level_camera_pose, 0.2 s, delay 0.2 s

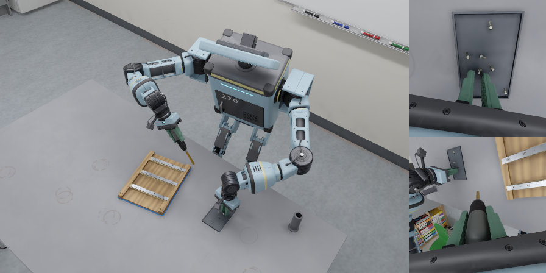R -36 1194 1194, 51 82 -26, -72 57 38, 31. L 190 1432 983, 0 100 0, -67 0 74, 14. Base. Camera 2212, 5 70 71, 100 -7 0
R491799549551582474428557538031 L548858496500600500433500574014 B500500500

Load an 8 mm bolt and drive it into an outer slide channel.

R491798549551582474428558538000 L548860496
